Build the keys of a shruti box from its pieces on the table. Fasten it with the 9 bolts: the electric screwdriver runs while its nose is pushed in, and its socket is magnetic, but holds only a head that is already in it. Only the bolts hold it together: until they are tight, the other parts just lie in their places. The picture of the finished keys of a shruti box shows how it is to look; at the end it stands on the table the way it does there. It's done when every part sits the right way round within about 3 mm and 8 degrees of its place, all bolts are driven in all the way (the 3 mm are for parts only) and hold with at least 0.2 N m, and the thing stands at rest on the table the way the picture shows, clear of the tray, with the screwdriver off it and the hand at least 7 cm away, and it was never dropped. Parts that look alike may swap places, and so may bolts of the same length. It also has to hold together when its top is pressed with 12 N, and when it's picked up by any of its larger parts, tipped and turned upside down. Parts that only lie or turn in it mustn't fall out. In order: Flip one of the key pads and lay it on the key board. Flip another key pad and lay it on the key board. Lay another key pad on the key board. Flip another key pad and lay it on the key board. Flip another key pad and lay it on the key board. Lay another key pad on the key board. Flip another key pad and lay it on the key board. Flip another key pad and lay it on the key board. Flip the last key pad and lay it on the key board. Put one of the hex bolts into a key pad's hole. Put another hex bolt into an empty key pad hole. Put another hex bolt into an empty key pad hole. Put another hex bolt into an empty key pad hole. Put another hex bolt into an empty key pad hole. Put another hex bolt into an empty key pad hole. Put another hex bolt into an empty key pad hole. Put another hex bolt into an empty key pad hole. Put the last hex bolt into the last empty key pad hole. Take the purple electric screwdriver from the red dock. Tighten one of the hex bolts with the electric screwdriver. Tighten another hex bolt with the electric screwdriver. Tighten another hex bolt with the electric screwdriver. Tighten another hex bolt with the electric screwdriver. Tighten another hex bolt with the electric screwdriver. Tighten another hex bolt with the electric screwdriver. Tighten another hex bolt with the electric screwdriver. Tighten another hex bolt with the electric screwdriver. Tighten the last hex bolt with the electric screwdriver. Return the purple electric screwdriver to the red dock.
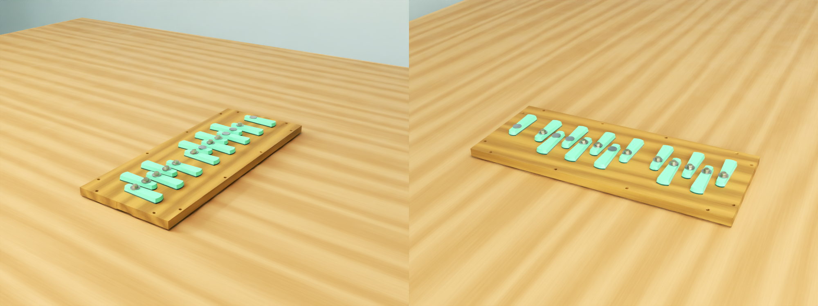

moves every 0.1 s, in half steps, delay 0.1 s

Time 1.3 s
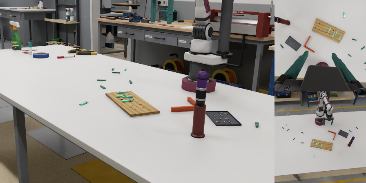C516 R527524598500600501433499575080

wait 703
R508504496500500500460
R525512486500498500460
R545520476499494502460
R563526465498492503460
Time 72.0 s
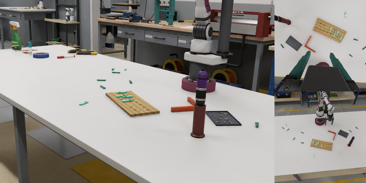C516 R531526595499600501432499574059

R575530459496492502472
R581534458497492500500
R583536459497492500500
R580538460497492500500
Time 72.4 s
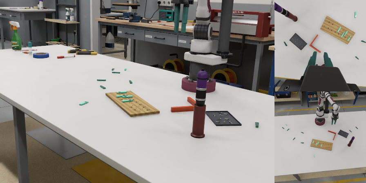C516 R548533587497600499428498569023

R579540457496492499500
R581544455496492499500
R582546454496490499500
R583544452494490501500
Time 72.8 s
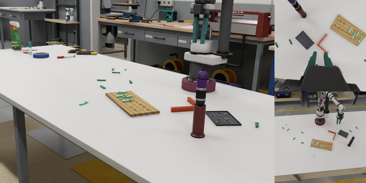C516 R565542578495600497424498565023

R582544454494492501500
R582546454496492499500
R585546453496492499500
R586544452496492499500
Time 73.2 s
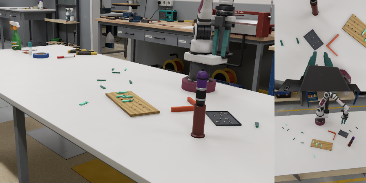C516 R584552568493600495420498560023

R586548452496490499500
R582554454494490498500
R578554456494492498500
R577552457496492499500
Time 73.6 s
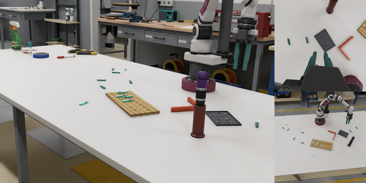C516 R600562559493599493417498555023

R577552457496492499500
R573552455496492499500
R571552451496492499500
R572554454494492498500
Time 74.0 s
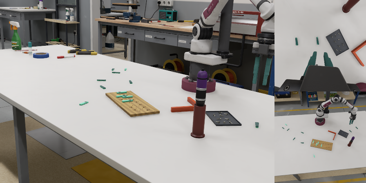C516 R618575549492599490413498550023

R572556457493490500500
R575556459494490501500
R573558462496492499500
R566558465494494498500
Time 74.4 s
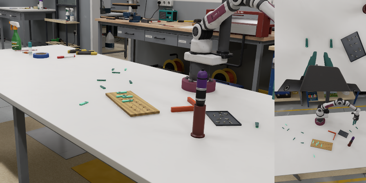C516 R634587541491599488410498544023

R558560469494494498500
R550562473496494499500
R537560477
R520552483497496498500
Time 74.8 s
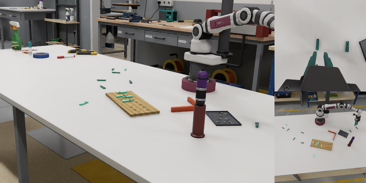C516 R646600535492599485409498541023

R508536489
R502516494
hold
hold
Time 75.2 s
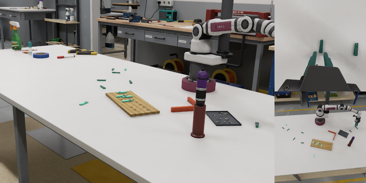C516 R648607533493598484408499539023

hold
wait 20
R500506500
R500512500
R500512500
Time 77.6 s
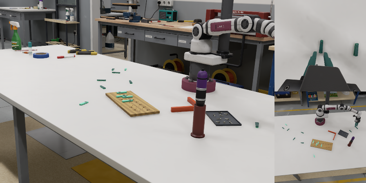C516 R648607533493598484408500539023

R499508502
R499506502
R498504499500500500497
R500504500500500500496
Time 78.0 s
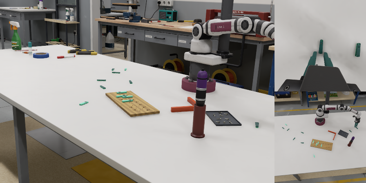C516 R648609533493598484408500539023

R500504500500500500497
hold
R500500500500500500497
hold
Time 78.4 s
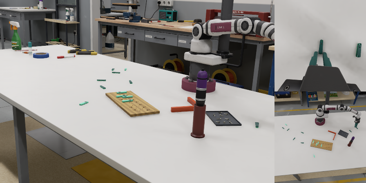C516 R648610533493598484408500539018

R500500500500500500497
hold
hold
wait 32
R499492502
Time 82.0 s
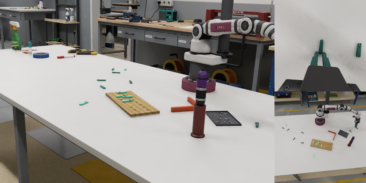C516 R648610533493598484408500539013

R496476502503498500500
R485458506506492499500
R464446518510482497500
R446444529516472495500
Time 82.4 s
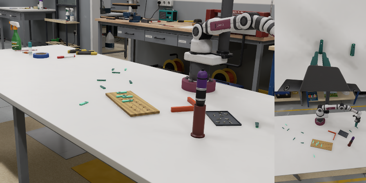C516 R646605534494599486407499537013

R431454539524464495500
R421466546528458496500
R417478548531456498500
R416484550532456501500
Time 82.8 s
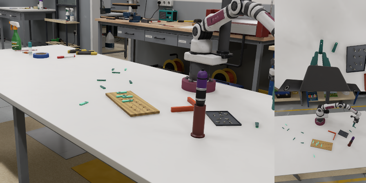C516 R630594543500600502400500507013

R417488551533456502500
R418490554534458505500
R415492554531460508500
R411492553530462510500
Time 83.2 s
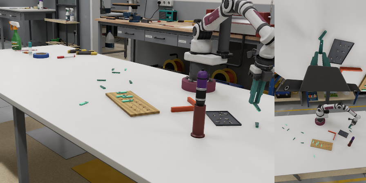C516 R612591553494597524403500475013

R405494551530464513500
R406494550531466515500
R410496550530468517500
R413496550528468519500
